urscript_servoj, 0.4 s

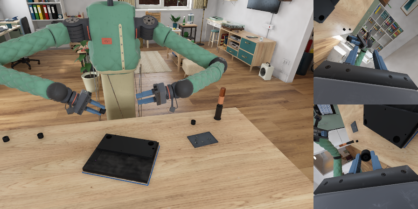R joints 74 57 -89 118 -62 39 -144, 653 -89 223, -3 83 -56, 5 -56 -83, 28. L joints 55 52 -60 107 139 -46 47, 737 98 313, -2 -98 -18, 46 -17 87, 44. Torso joints 713. Base. Camera 1531 21 758, -84 17 -51, 19 98 1
servoj([1.2940, 1.0011, -1.5555, 2.0627, -1.0870, 0.6752, -2.5172]) # right
rq_move(189) # right
servoj([0.9614, 0.9100, -1.0530, 1.8677, 2.4276, -0.8026, 0.8226]) # left
rq_move(153) # left
set_torso([0.713])
set_base([0.000, 0.000, 0.0000])

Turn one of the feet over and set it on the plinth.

servoj([1.1646, 0.8971, -1.3763, 1.9864, -0.8071, 0.5760, -2.7188]) # right
rq_move(255) # right
servoj([0.7973, 0.8975, -0.8724, 1.8891, 2.5389, -0.7964, 0.7707]) # left
set_torso([0.709])
set_base([0.000, 0.000, 0.0002])
